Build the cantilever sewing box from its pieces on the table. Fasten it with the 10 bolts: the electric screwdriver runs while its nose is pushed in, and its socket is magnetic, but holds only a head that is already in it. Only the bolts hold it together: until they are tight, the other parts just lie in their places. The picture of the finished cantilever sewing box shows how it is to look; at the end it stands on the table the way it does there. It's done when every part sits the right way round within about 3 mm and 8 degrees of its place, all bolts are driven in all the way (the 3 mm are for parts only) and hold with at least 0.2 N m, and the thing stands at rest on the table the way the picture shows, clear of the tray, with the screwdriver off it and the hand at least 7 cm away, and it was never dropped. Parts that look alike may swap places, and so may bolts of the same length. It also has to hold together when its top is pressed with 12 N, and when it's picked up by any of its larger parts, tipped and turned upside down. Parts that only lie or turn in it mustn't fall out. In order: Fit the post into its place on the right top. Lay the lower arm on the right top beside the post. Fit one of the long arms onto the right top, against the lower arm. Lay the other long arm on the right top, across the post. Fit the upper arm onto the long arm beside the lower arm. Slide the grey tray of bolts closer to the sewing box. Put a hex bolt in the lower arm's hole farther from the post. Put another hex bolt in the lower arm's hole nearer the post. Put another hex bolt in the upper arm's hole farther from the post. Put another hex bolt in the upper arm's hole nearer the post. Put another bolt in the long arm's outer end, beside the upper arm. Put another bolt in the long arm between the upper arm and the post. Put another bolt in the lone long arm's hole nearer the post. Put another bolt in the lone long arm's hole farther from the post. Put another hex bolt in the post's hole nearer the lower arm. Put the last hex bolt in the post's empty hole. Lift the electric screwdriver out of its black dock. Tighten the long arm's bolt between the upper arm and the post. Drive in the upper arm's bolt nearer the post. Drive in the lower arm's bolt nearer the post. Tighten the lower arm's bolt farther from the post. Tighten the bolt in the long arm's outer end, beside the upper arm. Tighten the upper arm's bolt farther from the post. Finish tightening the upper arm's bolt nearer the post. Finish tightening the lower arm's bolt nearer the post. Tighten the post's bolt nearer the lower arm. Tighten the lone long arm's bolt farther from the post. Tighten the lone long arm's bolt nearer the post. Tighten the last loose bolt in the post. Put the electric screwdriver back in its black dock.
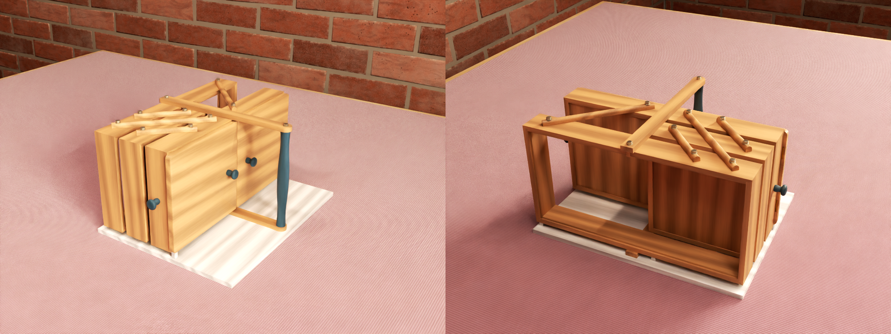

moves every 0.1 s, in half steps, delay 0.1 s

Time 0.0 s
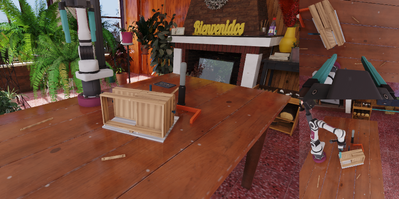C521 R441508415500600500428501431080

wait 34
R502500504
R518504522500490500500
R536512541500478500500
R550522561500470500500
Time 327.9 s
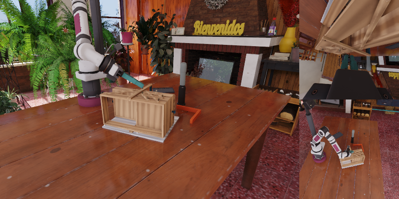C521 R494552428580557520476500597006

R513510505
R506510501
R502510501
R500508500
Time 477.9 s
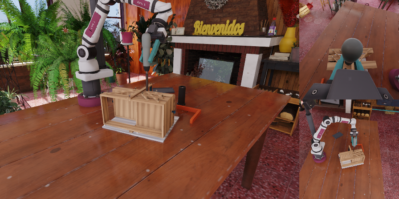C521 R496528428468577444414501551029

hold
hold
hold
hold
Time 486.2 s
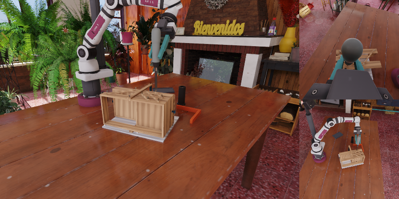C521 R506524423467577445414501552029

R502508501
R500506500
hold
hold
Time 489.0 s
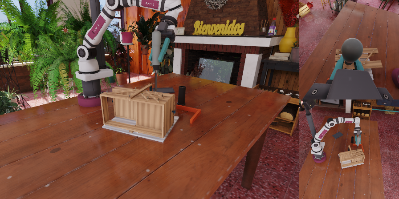C521 R506526423467577445414500552029

hold
hold
hold
hold
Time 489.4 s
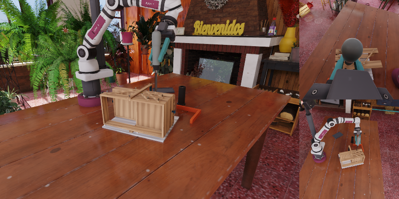C521 R506526423467577445414500552029

hold
R504504498
R505506496
R505506496
R505504498
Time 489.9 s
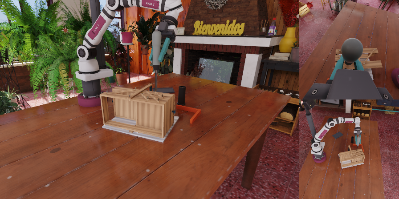C521 R506526423466577446414499552029

R504504500
R502506501
hold
R497504501
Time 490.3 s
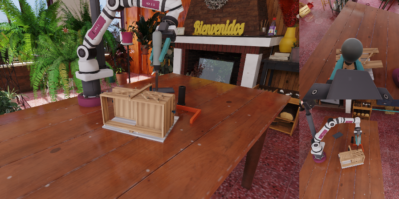C521 R506526423467577445414500552029

R498504499
R498504496
R498506496
R499506497
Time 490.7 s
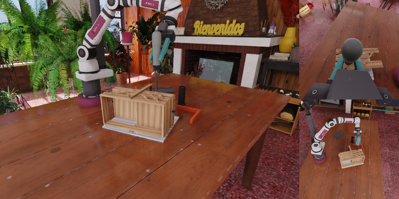C521 R506526423468577445414501552029

hold
R503504499
hold
R500506500
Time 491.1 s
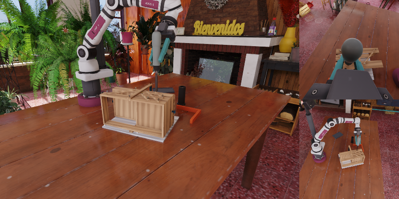C521 R506526423467577446414500552029

hold
hold
hold
hold
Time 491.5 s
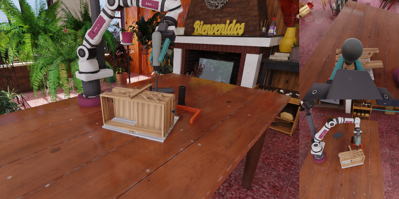C521 R506527423467577445414500552029

hold
hold
hold
hold
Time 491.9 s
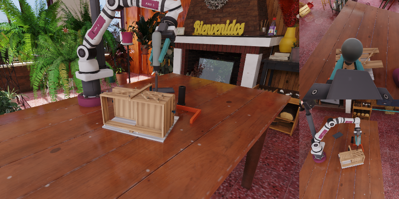C521 R506527423467577445414500552029

hold
R501506498
hold
R500506500
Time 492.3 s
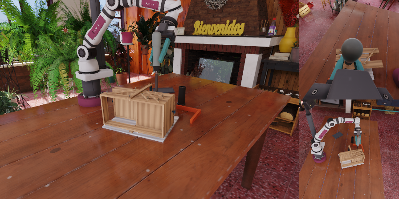C521 R506527423467577445414500552029

hold
hold
hold
hold
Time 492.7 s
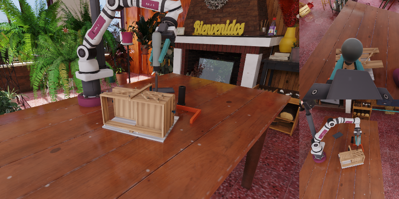C521 R506527423467577445414500551029

hold
hold
hold
hold
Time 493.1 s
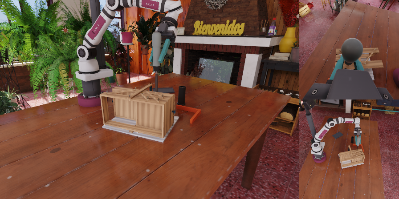C521 R506527423467577445414500552029

hold
hold
R501504498
R501490498
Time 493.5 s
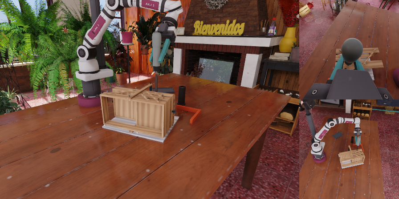C521 R506527423467577445414500552029

R501466498
R489458496
R469472489
R453490482
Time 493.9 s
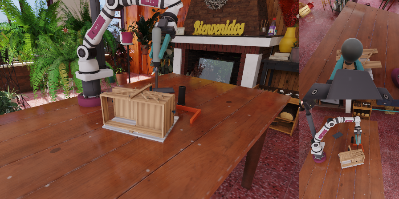C521 R505522422468577445414501551029

R443498479
R446500481
R460498486
R478498494
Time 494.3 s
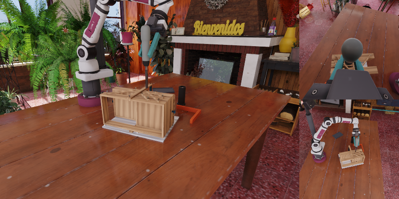C521 R494521418468577445414501551029

R492498498
R498498499
hold
hold
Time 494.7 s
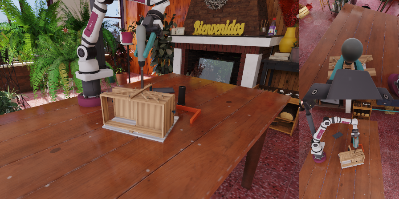C521 R492521418468577445414501552029

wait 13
R500500500
R499508502
R496514502
R496514502
R499512502
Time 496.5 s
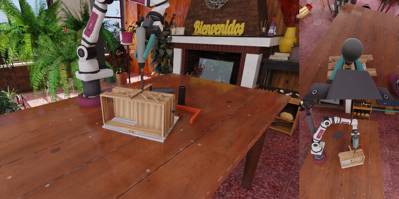C521 R492523418467577445414501552029

R500510500
R500506500
R500502500
R500502500
